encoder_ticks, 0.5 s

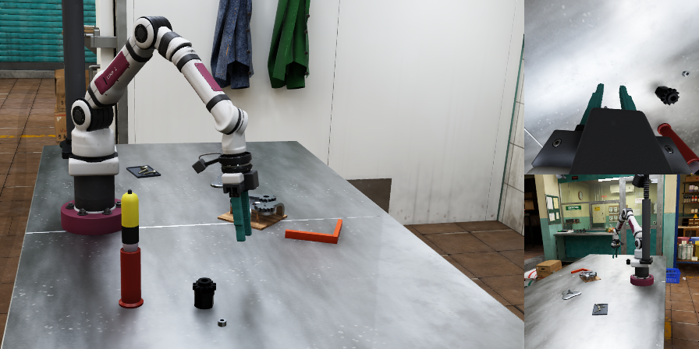R joints 52 39 91 -9 47 -34, 305 -375 863, 13 -10 -99, -54 -84 2, 29. Camera -16 -1705 1391, 25 93 -28, 97 -25 4
2639,2496,3088,1944,2580,1663,29

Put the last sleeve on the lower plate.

2769,2622,2887,1952,2634,1607,33
